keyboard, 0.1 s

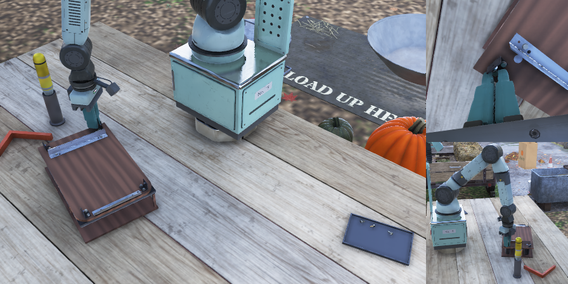R -341 778 981, 0 100 0, -18 0 -98, 6. Camera 871, -1 66 75, 100 1 0

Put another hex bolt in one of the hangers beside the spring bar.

> a1 s1 q1 x6
